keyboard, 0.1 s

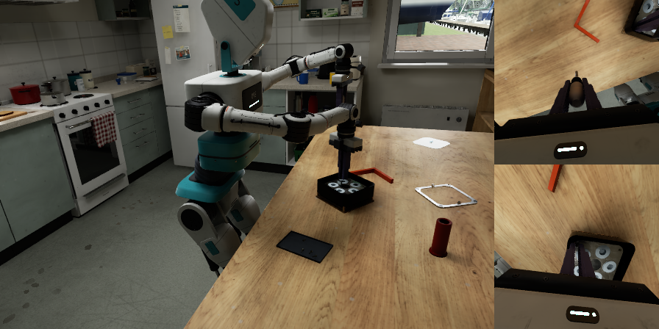R 356 581 1226, 0 100 0, 50 0 -86, 9. L 408 392 1515, 0 100 0, -59 0 -81, 29. Base. Camera 650, -2 39 92, 100 5 0

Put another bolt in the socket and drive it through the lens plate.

L> x29
